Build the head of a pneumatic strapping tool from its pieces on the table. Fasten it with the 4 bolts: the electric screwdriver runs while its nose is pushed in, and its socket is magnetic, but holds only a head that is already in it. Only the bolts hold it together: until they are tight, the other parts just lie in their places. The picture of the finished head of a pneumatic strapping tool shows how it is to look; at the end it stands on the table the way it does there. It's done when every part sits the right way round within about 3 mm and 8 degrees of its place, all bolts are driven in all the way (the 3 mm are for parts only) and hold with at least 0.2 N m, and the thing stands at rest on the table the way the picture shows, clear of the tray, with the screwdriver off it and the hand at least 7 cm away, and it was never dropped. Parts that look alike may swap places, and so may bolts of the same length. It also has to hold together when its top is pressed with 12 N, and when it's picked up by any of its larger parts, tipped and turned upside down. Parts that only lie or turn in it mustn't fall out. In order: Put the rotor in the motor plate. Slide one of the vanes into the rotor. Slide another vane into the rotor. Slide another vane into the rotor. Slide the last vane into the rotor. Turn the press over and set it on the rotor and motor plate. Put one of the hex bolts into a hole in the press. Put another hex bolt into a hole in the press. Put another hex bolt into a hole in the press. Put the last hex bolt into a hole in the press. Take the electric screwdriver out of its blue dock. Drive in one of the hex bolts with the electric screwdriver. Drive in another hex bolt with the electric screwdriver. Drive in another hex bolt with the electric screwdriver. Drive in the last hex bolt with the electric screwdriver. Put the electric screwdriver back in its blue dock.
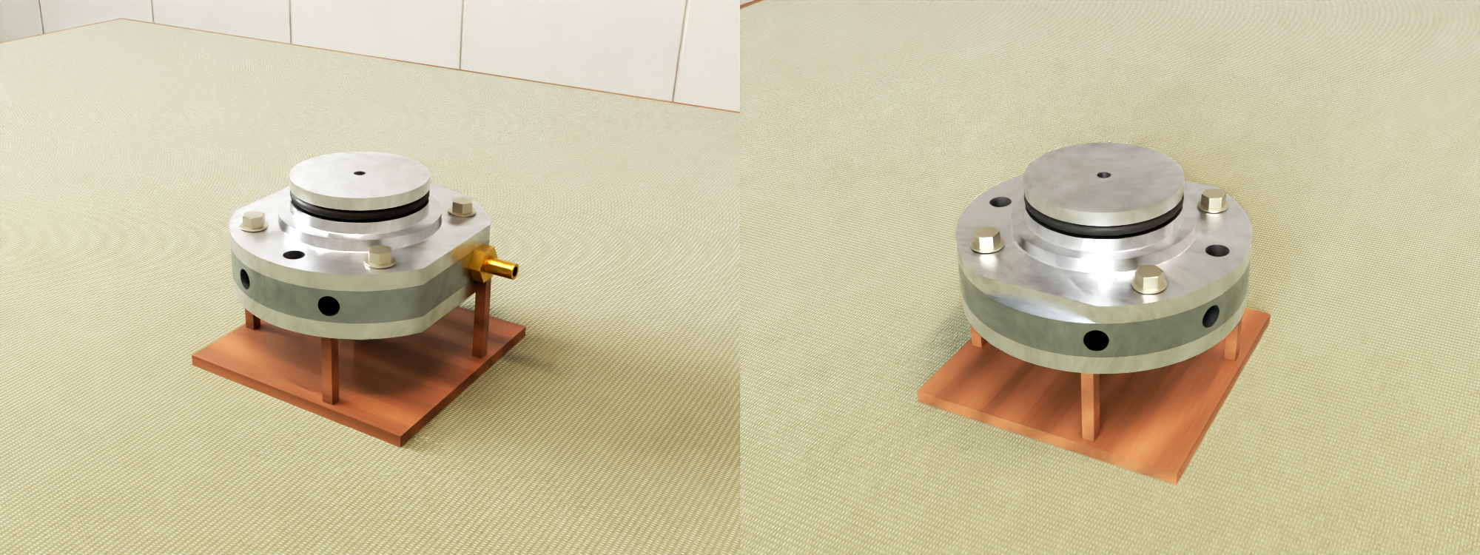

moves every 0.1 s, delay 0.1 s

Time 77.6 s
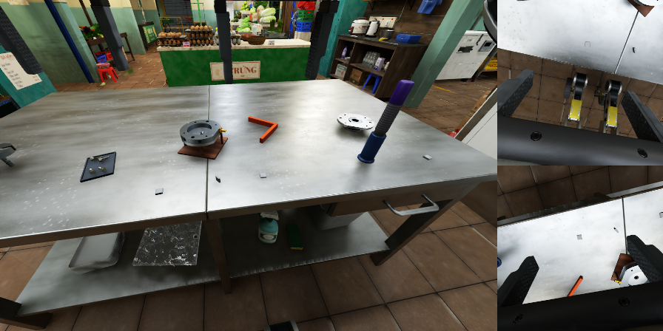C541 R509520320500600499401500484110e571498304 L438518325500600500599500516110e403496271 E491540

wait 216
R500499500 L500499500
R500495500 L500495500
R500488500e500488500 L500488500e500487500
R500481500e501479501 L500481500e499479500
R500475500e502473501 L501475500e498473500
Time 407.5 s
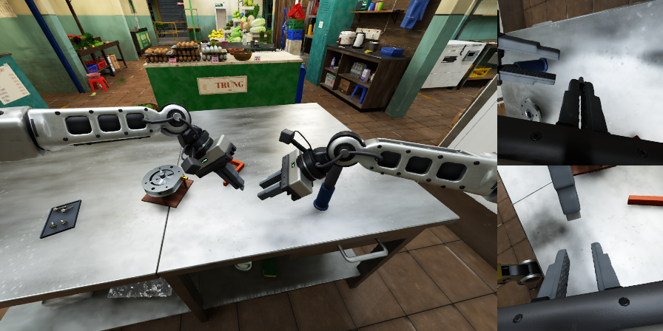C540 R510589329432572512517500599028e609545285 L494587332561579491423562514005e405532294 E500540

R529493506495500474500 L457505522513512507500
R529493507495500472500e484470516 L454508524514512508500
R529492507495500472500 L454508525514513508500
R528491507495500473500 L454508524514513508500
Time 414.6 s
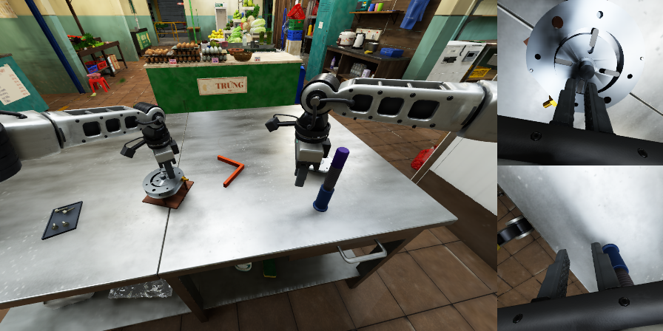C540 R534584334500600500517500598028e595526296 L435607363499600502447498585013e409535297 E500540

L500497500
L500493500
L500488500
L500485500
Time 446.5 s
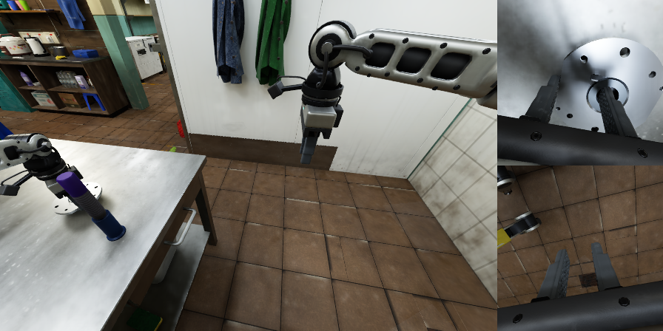C540 R534566334500600499517501598028e593518295 L367618341499600500423499564049e385540274 E500540

L500501500500500500460
hold
hold
hold
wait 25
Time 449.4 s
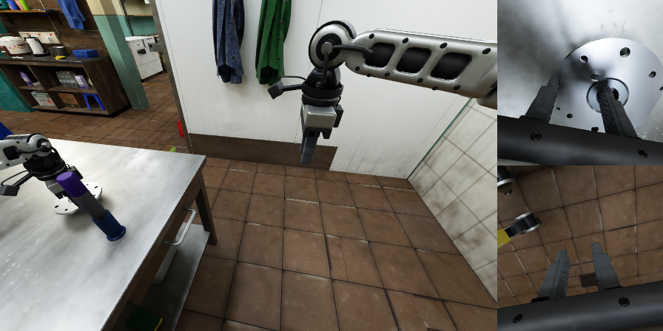C540 R534566334500600499517501598028e593518295 L367618341499600500424499564049e385540274 E500540

hold
hold
hold
hold
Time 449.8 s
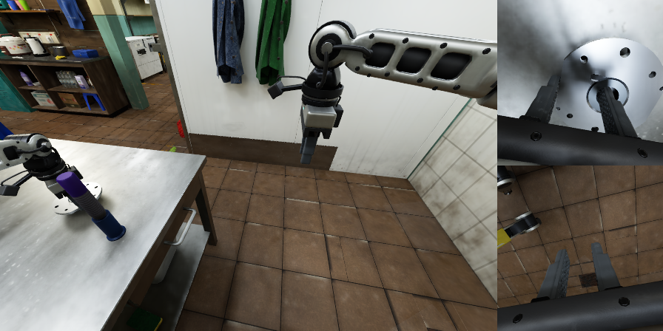C540 R534566334500600499517501598028e593518295 L367618341499600500424499564049e385540274 E500540

hold
hold
hold
hold
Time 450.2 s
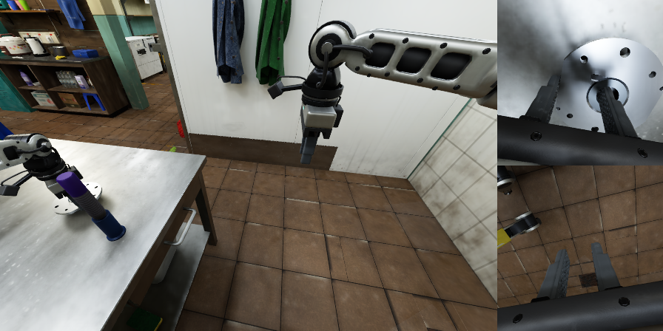C540 R534566334500600499517501598028e593518295 L367618341499600500424499564049e385540274 E500540

hold
hold
hold
hold
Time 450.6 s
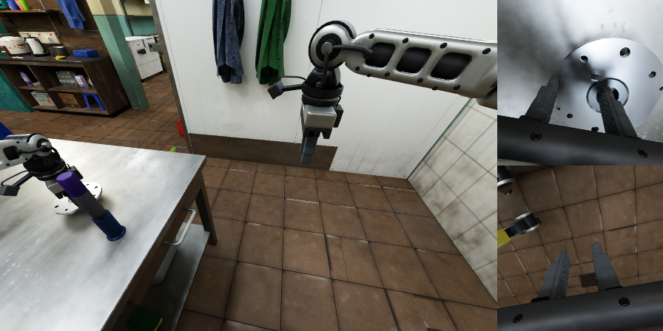C540 R534566334500600499517501598028e593518295 L367618341499600500424499564049e385540274 E500540

hold
hold
hold
hold
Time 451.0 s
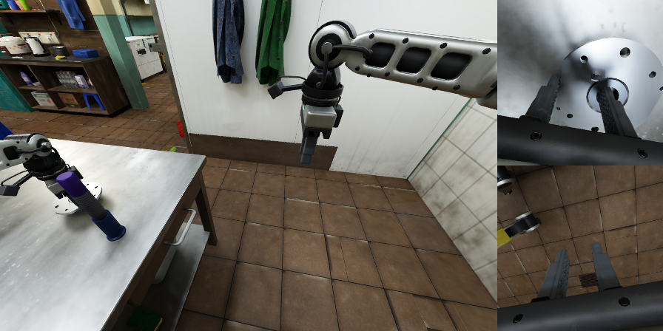C540 R534566334500600499517501598028e593518295 L367618341499600500424499564049e385540274 E500540

hold
hold
hold
hold
hold
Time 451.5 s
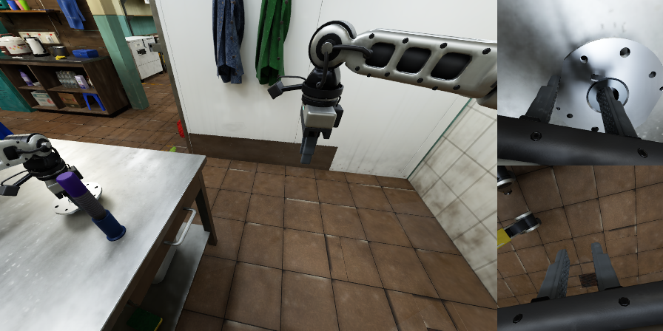C540 R534566334500600499517501598028e593518295 L367618341499600500424499564049e385540274 E500540

hold
hold
hold
hold
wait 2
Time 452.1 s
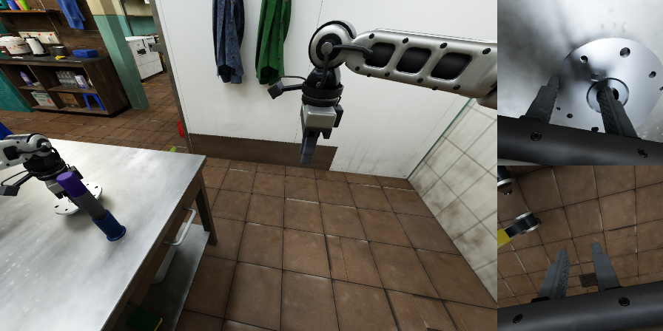C540 R534566334500600499517501598028e593518295 L367618341499600500424499564049e385540274 E500540

hold
hold
hold
hold
hold
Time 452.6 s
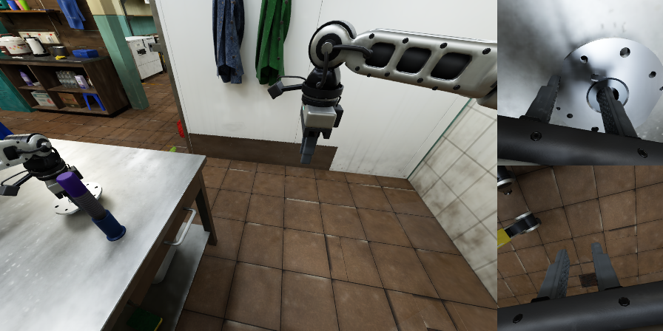C540 R534566334500600499517501598028e593518295 L367618341499600500424499564049e385540274 E500540

hold
hold
hold
hold
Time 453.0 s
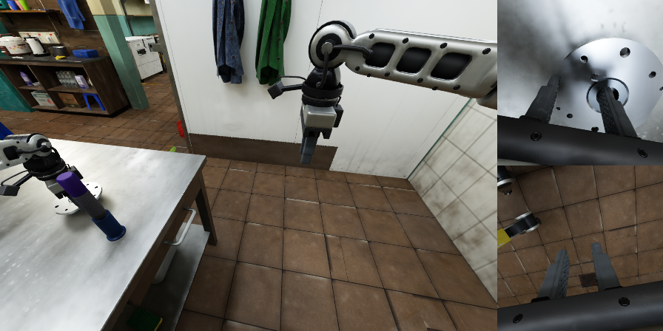C540 R534566334500600499517501598028e593518295 L367618341499600500424499564049e385540274 E500540

hold
hold
hold
hold
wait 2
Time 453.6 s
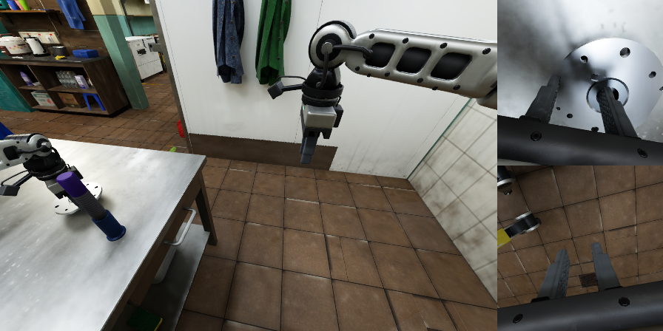C540 R534566334500600499517501598028e593518295 L367618341499600500424499564049e385540274 E500540

hold
hold
hold
hold
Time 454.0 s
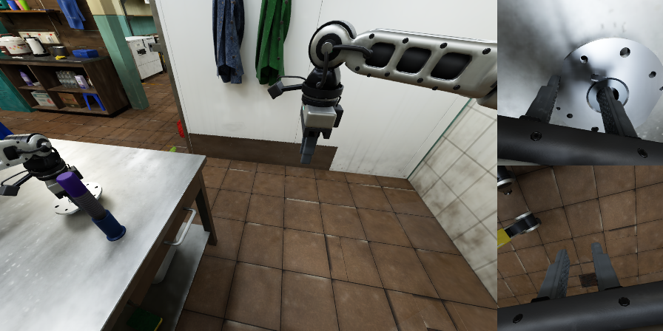C540 R534566334500600499517501598028e593518295 L367618341499600500424499564049e385540274 E500540

hold
hold
hold
hold
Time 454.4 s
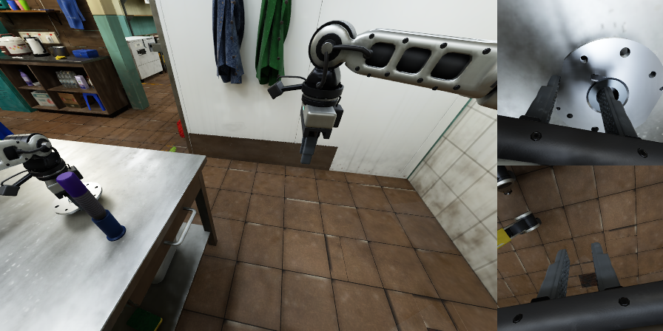C540 R534566334500600499517501598028e593518295 L367618341499600500424499564049e385540274 E500540

hold
hold
hold
hold
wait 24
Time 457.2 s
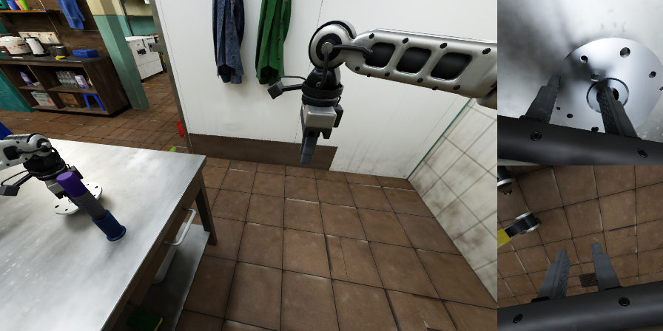C540 R534566334500600499517501598028e593518295 L367618341499600500424499565049e385540274 E500540

hold
hold
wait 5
L499500500
L499498500
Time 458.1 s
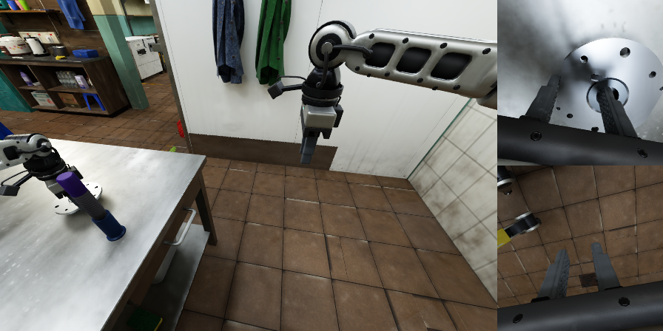C540 R534566334500600499517501598028e593518295 L367618341499600500424499565049e385540274 E500540

L499494500
L499486500
L501477500
L502468499
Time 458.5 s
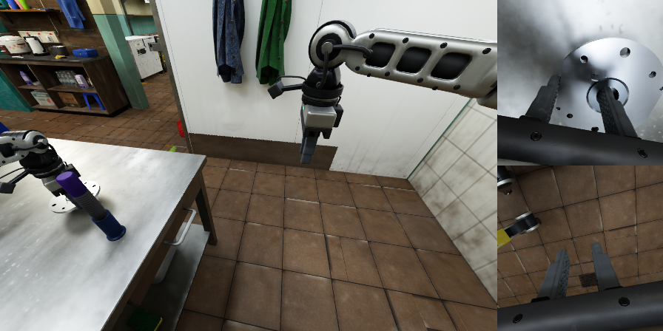C540 R534566334500600499517501598028e594518295 L367614340500600499423500564049e384539273 E500540

L503462498
L504455497500500500500
L506451495
L508448494
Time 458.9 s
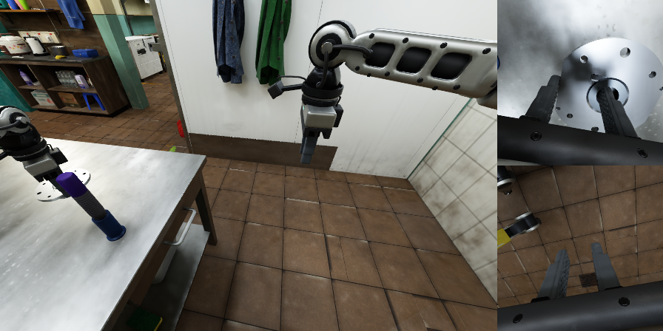C540 R534566334500600499517501598028e594518295 L368598339500600499423500564049e382533269 E500540

L509448494
L508447494
L508447494e499482494
L508447495
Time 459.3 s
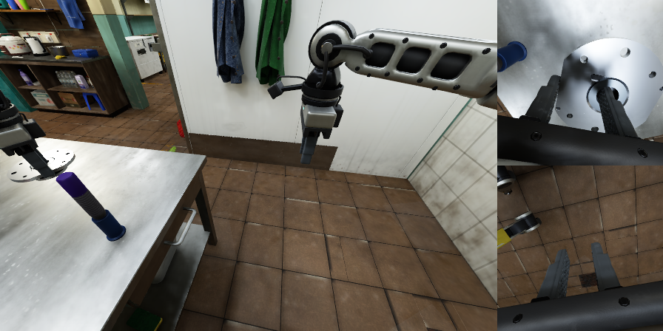C540 R534566334500600499517501598028e594518295 L371576336500600499423500564049e380527265 E500540

L508447496
L508447496
L509448494
L511453491
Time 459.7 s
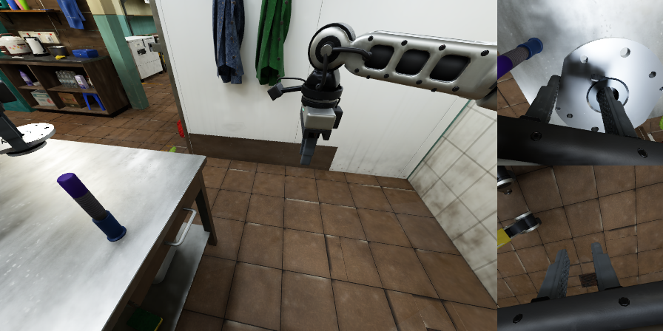C540 R534567334500600499517501598028e594518295 L375554334500600499423500564049e381520265 E500540

L514460488
L520471482
L527481477e494495483
L532491473
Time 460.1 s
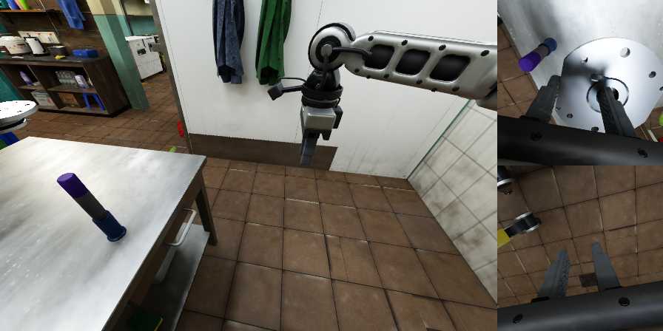C540 R534566334500600499517501598028e594518295 L382540327499600499424500564049e381515263 E500540

L535499471e491502478
L535505470
L534508470
L529510474
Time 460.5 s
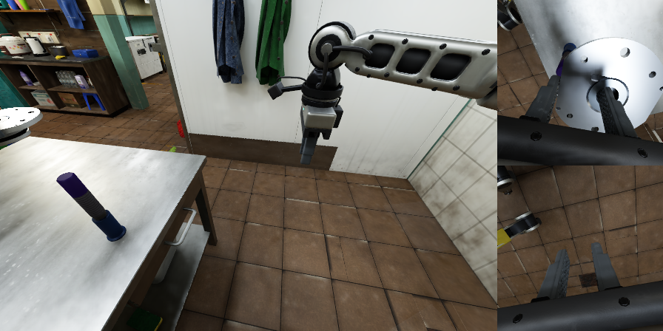C540 R534566334500600499517501598028e594518295 L397540315499600499424500565049e377516254 E500540

L523510480
L516507487
L509504492
L504501496
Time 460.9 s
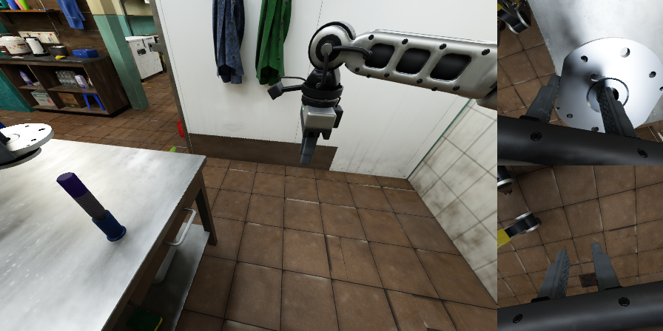C540 R534566334500600499517501598028e594518295 L405544307499600499424500565049e375519250 E500540

hold
hold
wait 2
L500498500501500500500
B500500499
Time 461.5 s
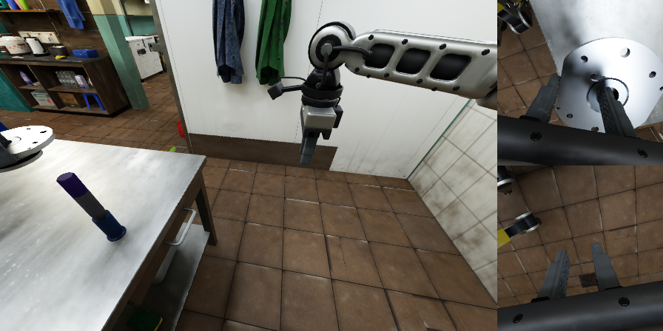C540 R534566334500600499517501598028e594518295 L406544307500600499424500565049e375520249 E500540

R501500499 L501498501 B500500497
R503500499 L502498502 B500500495
R504500499500501500500 L503498503500501501500 B500500493
R504500499 L503498503 B500500491
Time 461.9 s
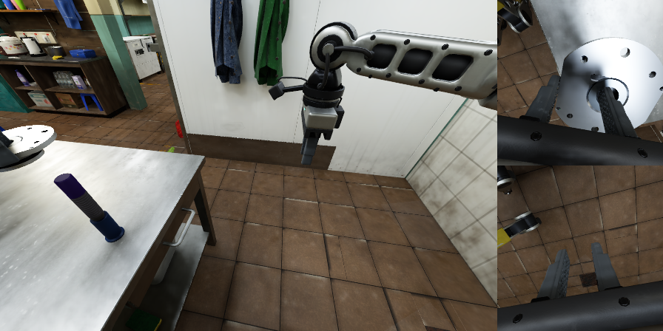C540 R535566334500600499517501598028e594518295 L406544307500600499424500565049e375520249 E500540

R503500499500501500500 L503498503500501500500 B500500490
R503500499 L503498502501501500500 B500500488
R503500499500501500500 L503498502 B500500486
R504500499 L503498502500501501500 B500500485
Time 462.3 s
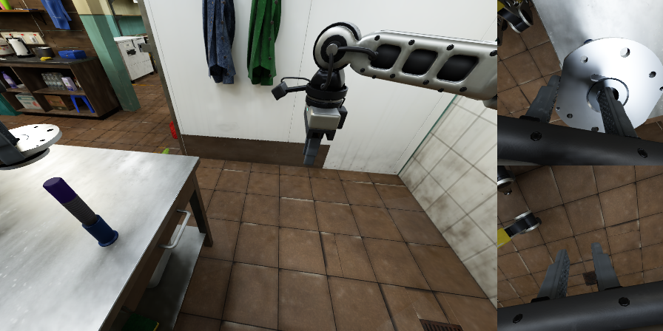C540 R536566333500600499519501598028e595518294 L407544308500600500425500566049e375519250 E500540

R504500499500501500500 L502498502 B500500484
R503499499 L502498502 B500500483
R502499499 L501498501501501500500 B500500483
R501500499 L501498501 B500500483
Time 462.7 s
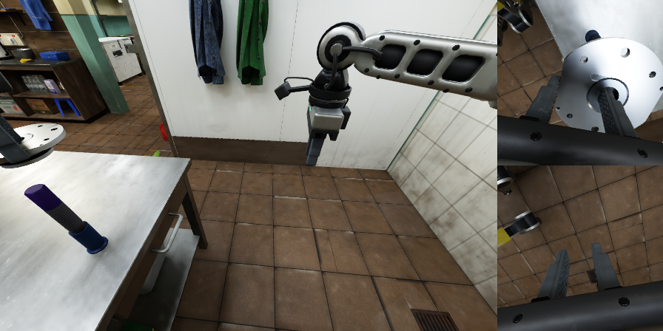C540 R537566333500600499520501598028e596518294 L408544309500600499425501567049e376518251 E500540

B500500483
B500500483
R500500500 L500498499 B500500484
R499500500 B500500485
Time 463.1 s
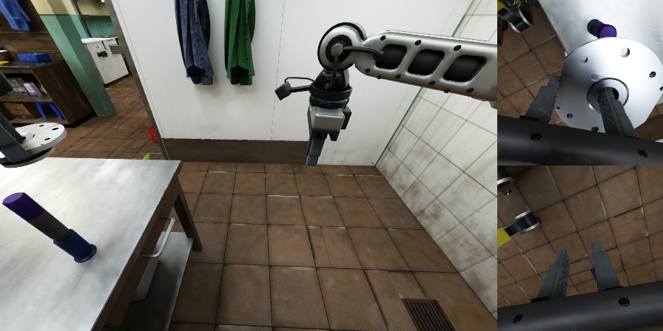C540 R537566333500600499520501598028e596518293 L408544310500600499426501567049e376518251 E500540

R498500500 L499498498501499501500 B500500487
R498500500 L498498498 B500500488
R498500501500499500500 L498498498 B500500490
R497500501 L498498498500499500500 B500500492
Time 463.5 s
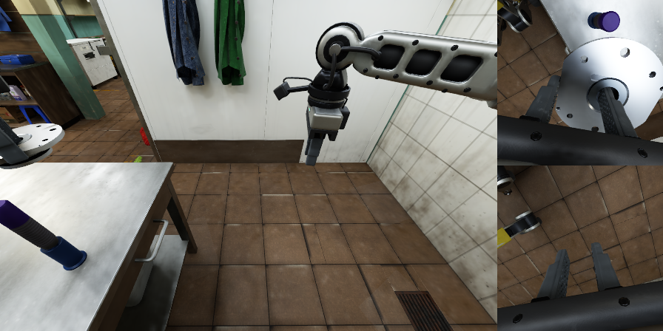C540 R537566333500600499520501598028e596518294 L408544309500600500425500566049e375519251 E500540

R497500501 L497498497 B500500494
R497499501500499500500 L497498497 B500500496
R497499501 L498498497 B500500498
R498500500 L498498498500499501500 B500500495
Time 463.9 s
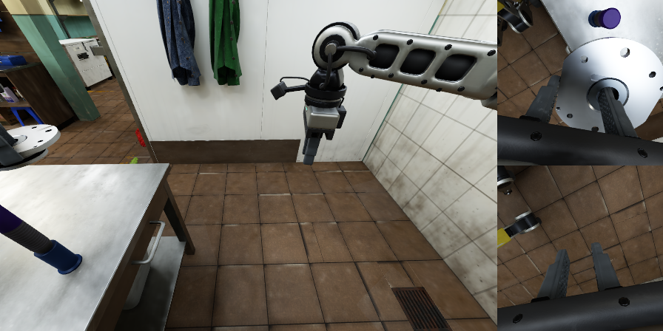C540 R535566334500600499518501598028e595518294 L407544308500600499425501566049e375519250 E500540

R501500499 L501498501 B500500488
R506500498500501500500 L505498505501501500500 B500500485
B499500491
R499500500500500500500 L499498498500500501500 B493500498
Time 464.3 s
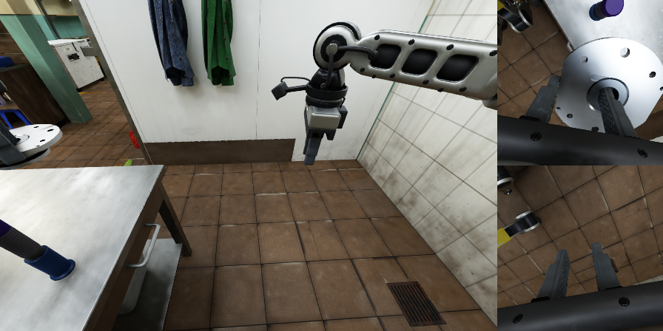C540 R536566333500600499519501598028e595518294 L407544309500600499425501566049e375519250 E500540

R493500501500498500500 L494498493500498501500 B482500501
R493499500 L494497492 B469500501
B457500500
R499499499 B447500500
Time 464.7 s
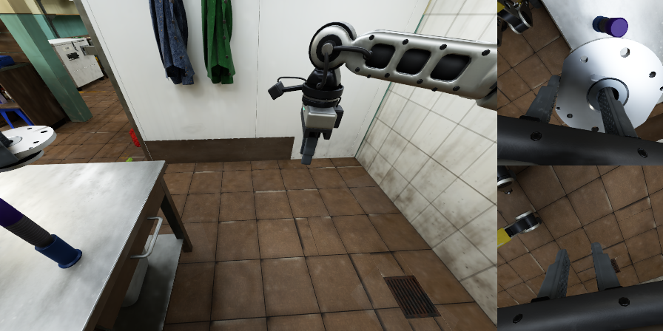C540 R534566334500600498517502598028e594518294 L406544307500600499424501565049e375520249 E500540

B441500500
B438500501
L500498499 B437500501
B439500500
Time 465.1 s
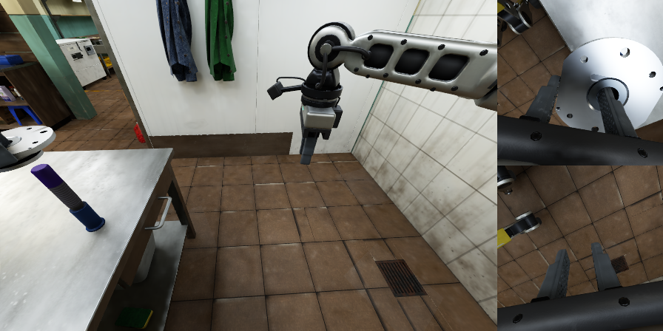C540 R534566334500600499517501598028e593518298 L406544307500600499424501565049e375520253 E500540

L500498500 B444500500
B452500500
B462500500
B474500500
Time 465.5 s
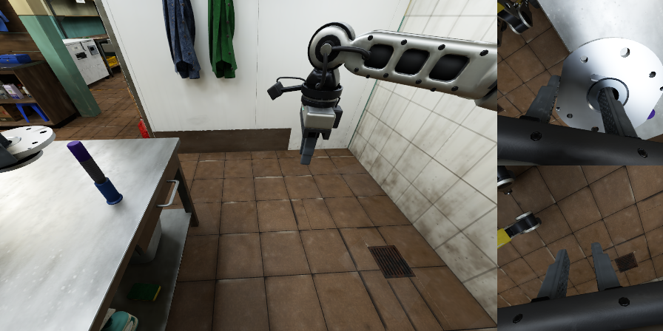C540 R534566334500600499517501598028e593518297 L406544307500600499424500565049e375520252 E500540

B487500501
L500499501 B497500504
R496501503500499500500 L497499498500499500500 B501500513
R489500503500497500500 L492498491501497500500e497502489 B501500526
